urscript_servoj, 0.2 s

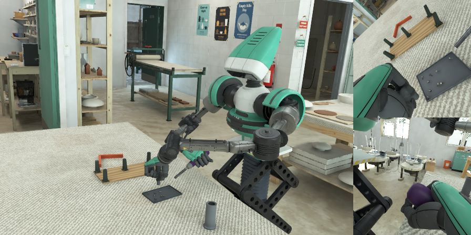R joints 30 40 -45 112 106 -76 -41, 265 -9 81, -56 28 -78, -2 93 35, 0, tips 35 62 104, 20 35 72, 5 36 68, -9 32 63, -22 31 60. L joints 83 36 -81 74 106 -60 -52, 576 87 97, 0 0 -100, -16 99 0, 0, tips 21 -44 81, 17 -48 124, 6 -43 74, -10 -40 66, -22 -39 60. Torso joints 228. Base. Camera 1114 1171 686, -47 -84 -25, -88 48 5
servoj([0.5179, 0.6935, -0.7902, 1.9543, 1.8573, -1.3326, -0.7234]) # right
rq_move(255) # right
set_thumb([0.035, 0.062, 0.104]) # right
set_index([0.020, 0.035, 0.072]) # right
set_middle([0.005, 0.036, 0.068]) # right
set_ring([-0.009, 0.032, 0.063]) # right
set_little([-0.022, 0.031, 0.060]) # right
servoj([1.4429, 0.6286, -1.4185, 1.2946, 1.8546, -1.0478, -0.8992]) # left
rq_move(255) # left
set_thumb([0.021, -0.044, 0.081]) # left
set_index([0.017, -0.048, 0.124]) # left
set_middle([0.006, -0.043, 0.074]) # left
set_ring([-0.010, -0.040, 0.066]) # left
set_little([-0.022, -0.039, 0.060]) # left
set_torso([0.228])
set_base([0.000, 0.000, 0.0000])

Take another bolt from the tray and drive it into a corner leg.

servoj([0.4990, 0.6637, -0.8245, 1.8800, 1.8144, -1.3439, -0.8453]) # right
set_thumb([0.034, 0.065, 0.102]) # right
set_index([0.021, 0.045, 0.055]) # right
set_middle([0.006, 0.045, 0.056]) # right
set_ring([-0.011, 0.044, 0.055]) # right
set_little([-0.022, 0.042, 0.049]) # right
servoj([1.4426, 0.6302, -1.4184, 1.2973, 1.8543, -1.0467, -0.8987]) # left
set_index([0.017, -0.048, 0.125]) # left
